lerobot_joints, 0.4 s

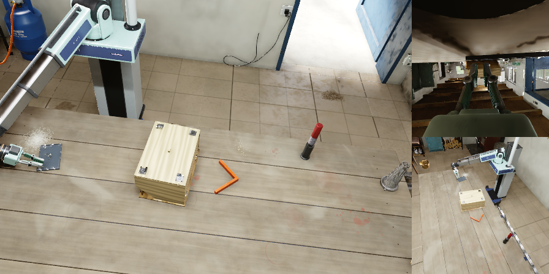R joints 23 69 164 164 53 -103 57, 704 -87 31, -9 88 -46, -99 -10 1, 12. Torso joints 695. Base. Camera 1567 637 1339, -66 -1 -75, -10 99 8
{"j1.pos": 23.1, "j2.pos": 68.6, "j3.pos": 163.9, "j4.pos": 163.9, "j5.pos": 52.8, "j6.pos": -103.4, "j7.pos": 56.9, "grip.pos": 12, "t1.pos": 695.0, "forward.pos": 0.0, "left.pos": 0.0, "turn_left.pos": 0.0}

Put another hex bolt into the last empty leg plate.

{"j1.pos": 23.0, "j2.pos": 68.4, "j3.pos": 163.8, "j4.pos": 163.8, "j5.pos": 52.2, "j6.pos": -102.8, "j7.pos": 56.6, "grip.pos": 12, "t1.pos": 695.0, "forward.pos": 0.0, "left.pos": 0.0, "turn_left.pos": 0.0}
